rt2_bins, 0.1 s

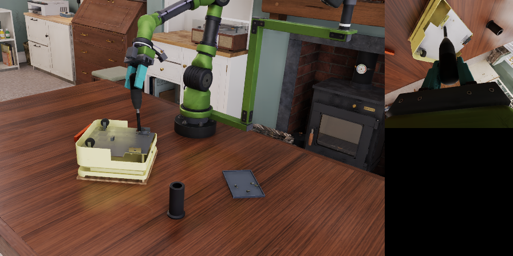R 298 -24 1003, 52 27 -81, -5 96 29, 37. Camera 1057 870 1362, -70 -59 -40, -66 75 5

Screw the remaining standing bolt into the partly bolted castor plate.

0 128 128 127 128 128 128 180
